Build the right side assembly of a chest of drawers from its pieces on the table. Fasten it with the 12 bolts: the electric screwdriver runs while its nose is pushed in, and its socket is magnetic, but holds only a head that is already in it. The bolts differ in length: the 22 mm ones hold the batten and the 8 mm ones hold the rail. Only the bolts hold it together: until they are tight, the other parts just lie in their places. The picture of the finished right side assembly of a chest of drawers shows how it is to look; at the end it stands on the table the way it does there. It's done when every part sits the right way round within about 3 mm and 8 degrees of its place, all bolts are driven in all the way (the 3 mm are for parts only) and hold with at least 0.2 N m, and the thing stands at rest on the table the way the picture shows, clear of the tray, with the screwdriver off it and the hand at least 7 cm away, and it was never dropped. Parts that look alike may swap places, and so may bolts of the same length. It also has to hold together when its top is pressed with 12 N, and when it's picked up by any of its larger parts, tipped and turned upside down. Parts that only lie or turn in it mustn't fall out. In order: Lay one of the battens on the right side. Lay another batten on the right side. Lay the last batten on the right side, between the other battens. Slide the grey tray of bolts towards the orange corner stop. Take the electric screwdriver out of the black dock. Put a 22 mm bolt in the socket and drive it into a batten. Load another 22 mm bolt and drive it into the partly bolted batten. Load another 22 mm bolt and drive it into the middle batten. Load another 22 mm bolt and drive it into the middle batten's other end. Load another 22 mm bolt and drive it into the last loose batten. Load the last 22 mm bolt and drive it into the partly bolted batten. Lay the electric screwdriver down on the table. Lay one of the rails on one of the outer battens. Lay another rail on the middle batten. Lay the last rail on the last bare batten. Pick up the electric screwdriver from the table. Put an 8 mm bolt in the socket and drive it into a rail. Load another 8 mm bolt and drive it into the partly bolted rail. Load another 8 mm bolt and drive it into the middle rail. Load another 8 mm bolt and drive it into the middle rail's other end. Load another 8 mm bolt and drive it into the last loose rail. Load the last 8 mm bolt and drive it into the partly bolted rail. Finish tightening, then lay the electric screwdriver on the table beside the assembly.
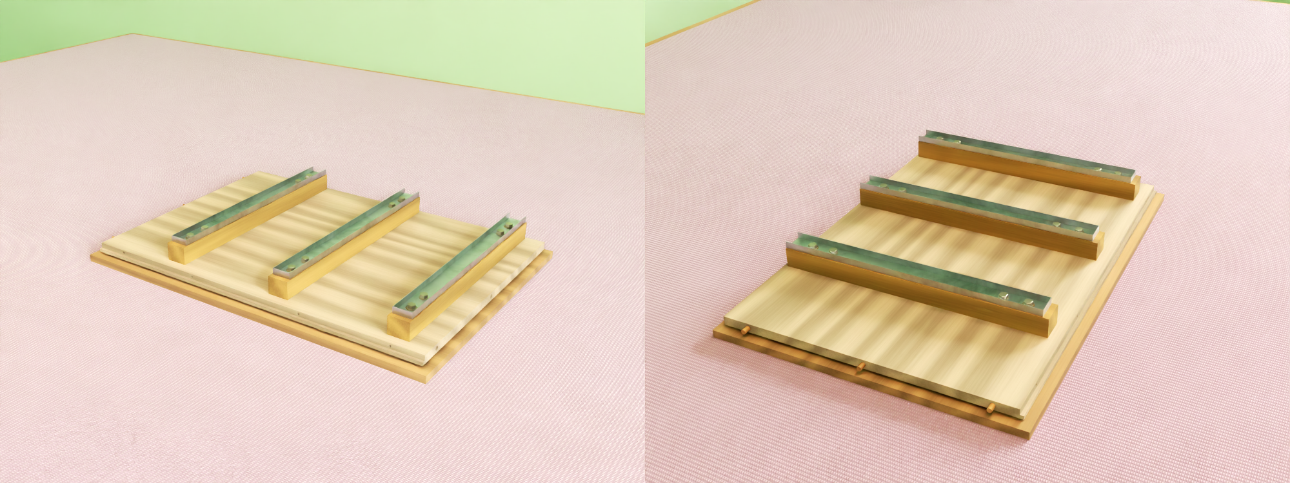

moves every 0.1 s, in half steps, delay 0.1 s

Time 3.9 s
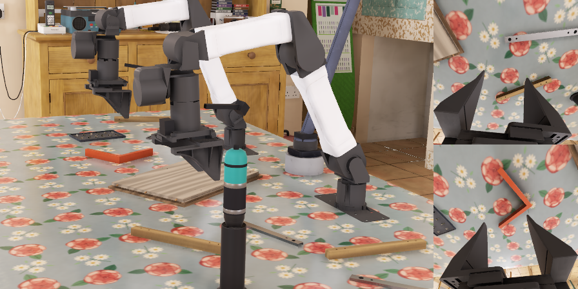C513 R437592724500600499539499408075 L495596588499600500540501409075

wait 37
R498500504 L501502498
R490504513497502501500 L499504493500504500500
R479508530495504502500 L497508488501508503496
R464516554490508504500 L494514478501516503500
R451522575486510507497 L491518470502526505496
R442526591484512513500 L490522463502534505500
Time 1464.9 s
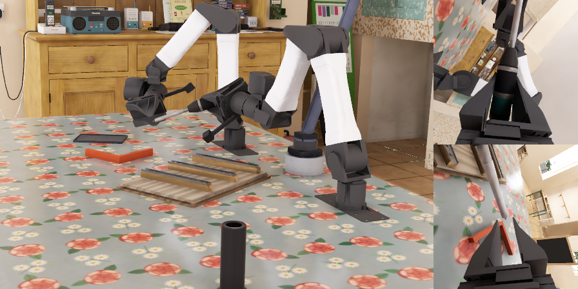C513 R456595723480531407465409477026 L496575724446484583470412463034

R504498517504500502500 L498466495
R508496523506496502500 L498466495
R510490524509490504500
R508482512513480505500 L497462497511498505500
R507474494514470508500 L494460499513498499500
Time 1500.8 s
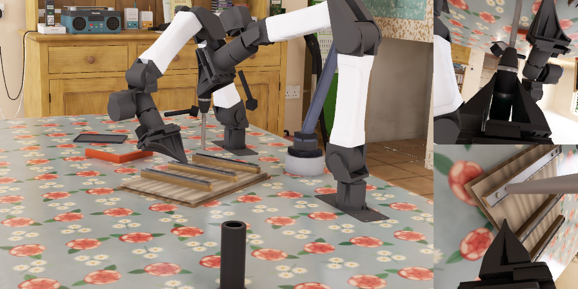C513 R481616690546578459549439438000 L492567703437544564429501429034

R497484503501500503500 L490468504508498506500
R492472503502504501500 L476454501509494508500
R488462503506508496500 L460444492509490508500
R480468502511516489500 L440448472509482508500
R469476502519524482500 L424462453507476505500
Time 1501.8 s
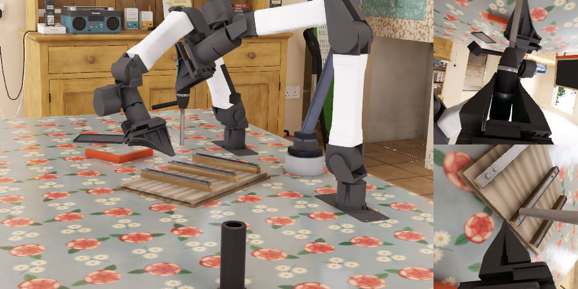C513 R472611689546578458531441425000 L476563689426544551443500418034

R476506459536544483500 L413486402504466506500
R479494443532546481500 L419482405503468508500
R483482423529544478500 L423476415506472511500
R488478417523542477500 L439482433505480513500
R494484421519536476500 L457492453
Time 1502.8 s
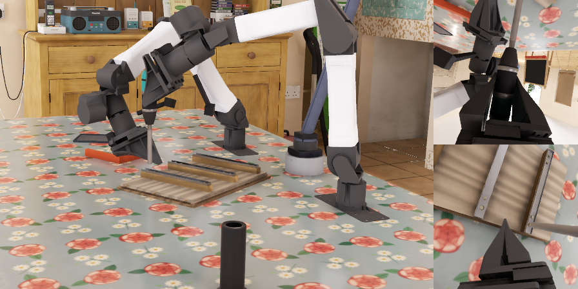C513 R466611670546579460490460409000 L458569662417547529467500406034

R499512493 L482470507
hold
hold
hold
hold
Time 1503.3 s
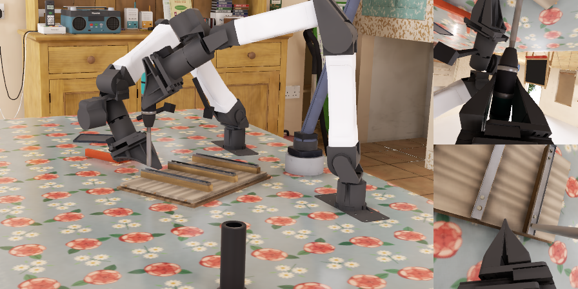C513 R466614670546579460488461409000 L458569662416546530467500406034

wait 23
L482470506
L483472504
L484474502
L485474500
hold
hold
hold
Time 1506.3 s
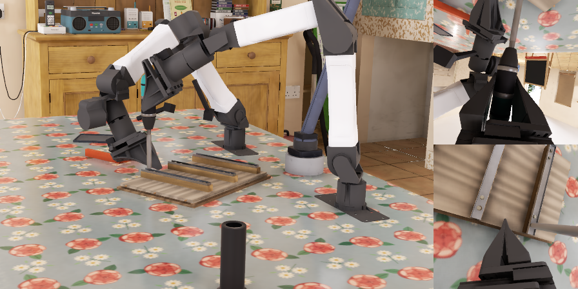C513 R466614670546579460488461409000 L458571661417547530467501406034

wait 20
L486466503
hold
hold
L483464504
hold
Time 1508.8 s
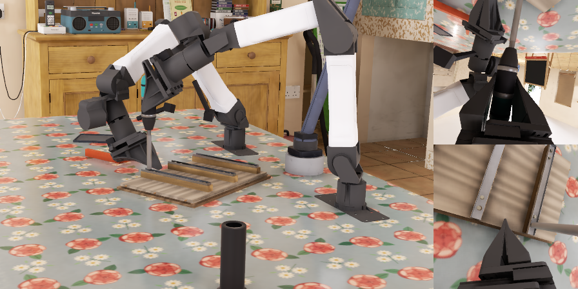C513 R466614670546579460488461409000 L458571661417546530467501406034

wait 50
L484466506
L482468506
L482472507
L482474506
L482476506
L482476507
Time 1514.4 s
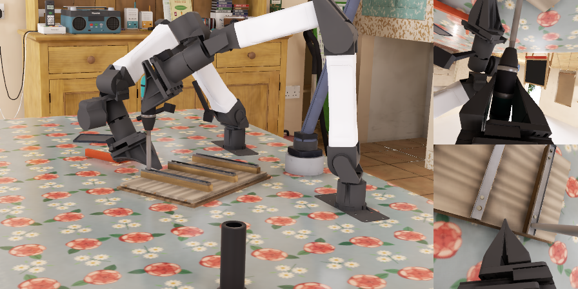C513 R466614670546579460488461409000 L458571661416546530467501406034

L482474507
L482472507
hold
L482472506
hold
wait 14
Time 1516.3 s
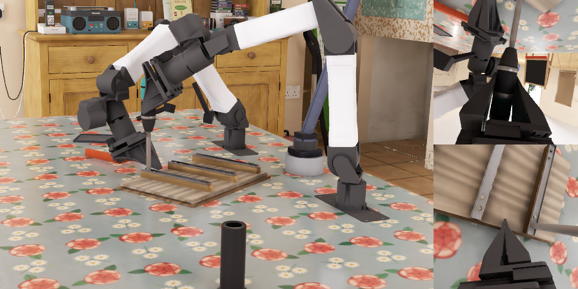C513 R466614670546579460488461409000 L458572661416546530467501406034

hold
hold
hold
hold
hold
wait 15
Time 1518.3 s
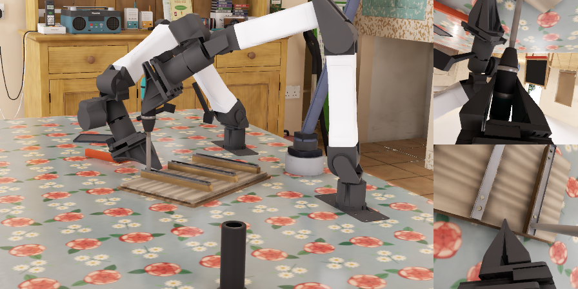C513 R466614670546579460488461409000 L458572661416546530467501406034

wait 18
R502500496 L482470506
L482468506
hold
R502504496 L484474506503502512500
R500510500502500501500 L491488505501502507500
R497516503505500504500 L498502504499502502500
R493520506506500507500 L504514500497502497500
R491522507507500509500 L510522498496502494500
L508526497495502491500
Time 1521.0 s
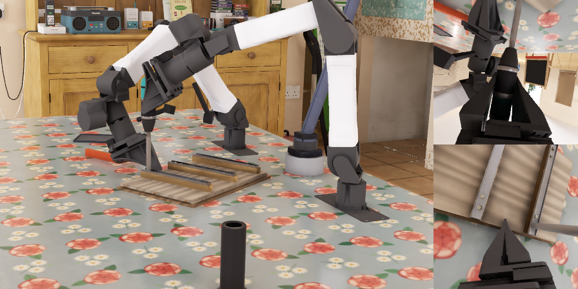C513 R466615670546579460488461409000 L458573661417546530466501406034

R493520506 L510526498
L510522496
hold
L511522494
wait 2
L510522496
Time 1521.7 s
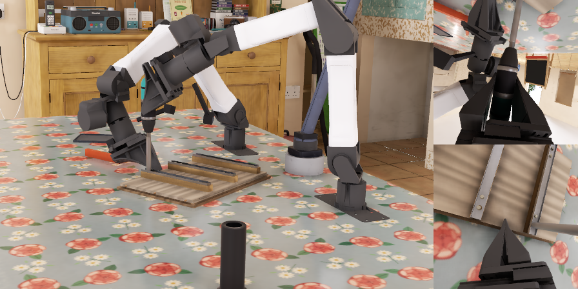C513 R466615670546579460488461409000 L458573661417547530466501406034

hold
L510522496
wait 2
L510522496
L510524496
L511526494495502491500
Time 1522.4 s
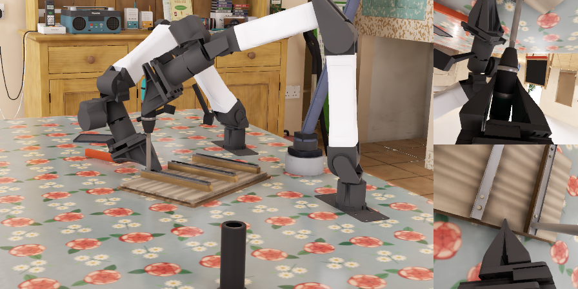C513 R466615670546579460488461409000 L458573661417547530466501406034

L511526494
L511528494494502489500
L513528495
L513530495
L516532494
